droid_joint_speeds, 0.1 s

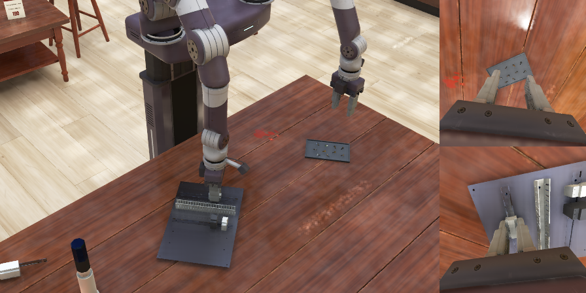R joints 11 58 59 63 62 0 68, 352 -242 27, 0 0 -100, 63 -78 0, 19. L joints 10 28 75 52 1 25 -97, 424 251 153, 1 0 -100, 100 6 1, 49. Torso joints 877. Base. Camera 1261 -1045 1218, -57 52 -64, 67 75 1

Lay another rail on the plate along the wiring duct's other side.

[0.02, 0.05, -0.05, 0.00, -0.01, 0.00, -0.01, 0.89, 0.00, 0.01, -0.01, -0.01, 0.00, 0.00, 0.01, 0.48, 0.000, 0.000, 0.000, 0.00]
